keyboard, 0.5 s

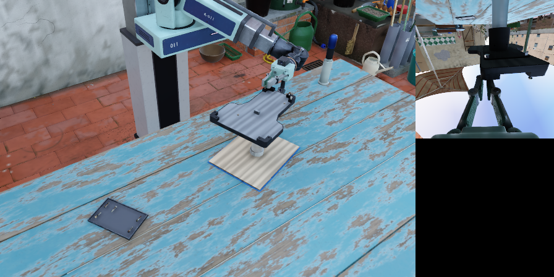R 204 660 1070, -59 -3 -81, 81 -1 -59, 6. Base. Camera 878, 0 65 76, 100 0 0

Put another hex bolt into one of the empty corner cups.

> f1 z6
